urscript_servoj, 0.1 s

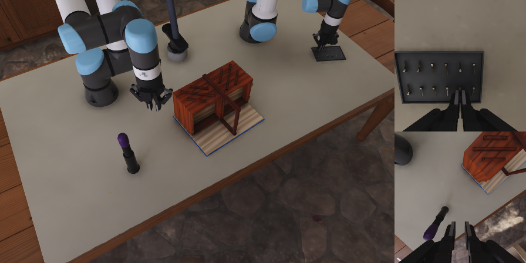R joints -5 -12 104 93 89 -146, 477 -317 322, 0 0 -100, 62 78 0, 17. L joints -62 0 145 145 90 93, 327 641 29, 0 0 -100, -42 -91 0, 3. Camera 1093 -509 1119, -48 27 -83, 49 87 0
servoj([-0.0823, -0.2031, 1.8217, 1.6271, 1.5619, -2.5520]) # right
rq_move(204) # right
servoj([-1.0879, -0.0070, 2.5337, 2.5287, 1.5642, 1.6214]) # left
rq_move(247) # left

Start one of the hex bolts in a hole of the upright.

servoj([-0.0796, -0.2024, 1.8211, 1.6274, 1.5618, -2.5405]) # right
servoj([-1.0879, -0.0106, 2.5325, 2.5241, 1.5642, 1.6214]) # left
rq_move(245) # left
